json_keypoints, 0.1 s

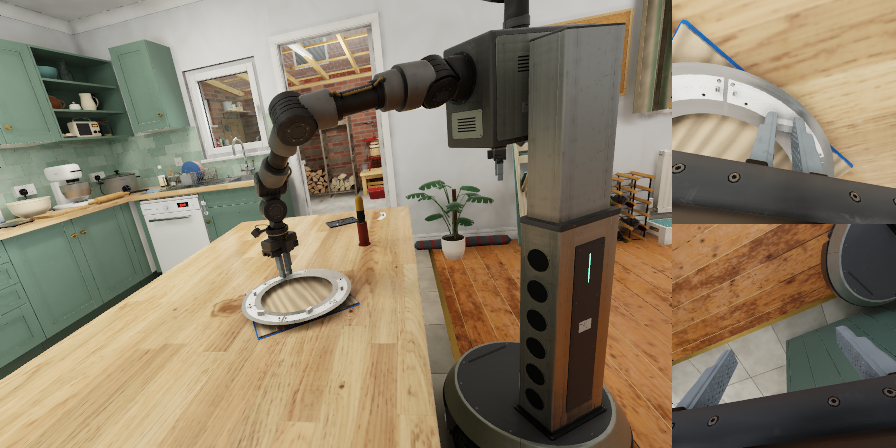R 421 -309 144, 0 0 -100, -76 65 0, 110. L 267 709 35, 0 1 -100, 53 -85 -1, 17. Base. Camera -701 818 440, 92 -28 -28, -33 -93 -15
{"right": {"points": [420.3, -309.2, 264.3, 470.1, -351.6, 144.5, 371.2, -267.2, 144.1]}, "left": {"points": [267.1, 708.0, 154.9, 277.0, 693.3, 34.8, 257.5, 724.5, 35.0]}, "base": [0.0, 0.0, 0.000]}

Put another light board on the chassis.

{"right": {"points": [420.5, -309.0, 264.2, 470.2, -351.4, 144.4, 371.4, -267.0, 144.0]}, "left": {"points": [267.2, 707.6, 153.6, 272.6, 700.2, 33.5, 262.0, 717.2, 33.7]}}
